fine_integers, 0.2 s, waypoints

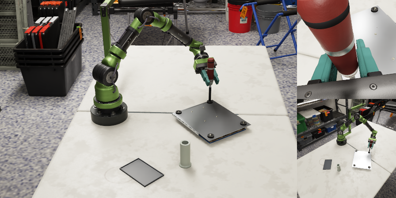R 468 86 146, 35 -82 -44, -92 -39 0, 34. Camera 422 -1718 1019, -12 87 -47, 99 11 -4
46778,8565,14584,18890,-12495,11782,3424

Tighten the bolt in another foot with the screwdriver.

46957,8536,14443,18778,-12482,11726,0
